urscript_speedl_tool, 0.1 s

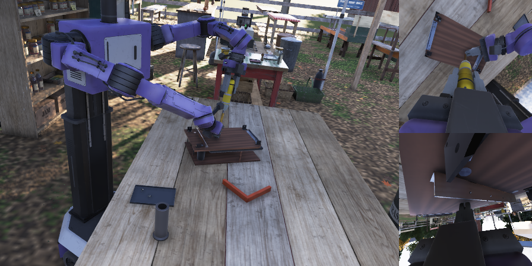R 136 593 1193, 38 67 64, -86 0 51, 2. L 169 403 1248, -11 97 -22, -86 -20 -46, 34. Base. Camera 685, 4 45 89, 100 -10 0

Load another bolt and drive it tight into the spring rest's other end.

speedl(in_tool([0.000, 0.000, 0.000, 0.00, 0.00, 0.00]), a=5) # right
rq_move(255) # right
speedl(in_tool([0.014, 0.008, 0.010, 0.00, 0.00, 0.00]), a=5) # left
rq_move(254) # left
set_base([0.000, 0.000, 0.00])
